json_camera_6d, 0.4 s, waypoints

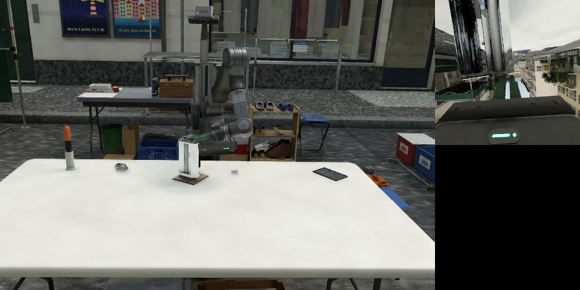R -91 -28 1837, -97 24 11, -3 30 -95, 8. Base. Camera 1518, 2 -95 -31
{"arm": {"position": [-0.091, -0.028, 1.837], "rotation": [0.258, 0.923, 0.284, -0.029, 0.302, -0.953], "gripper": 0.008}, "base": [0.000, 0.000, 0.000]}

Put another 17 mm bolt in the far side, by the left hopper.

{"arm": {"position": [-0.089, -0.037, 1.835], "rotation": [0.258, 0.923, 0.284, -0.029, 0.302, -0.953], "gripper": 0.011}, "base": [0.000, 0.000, 0.000]}
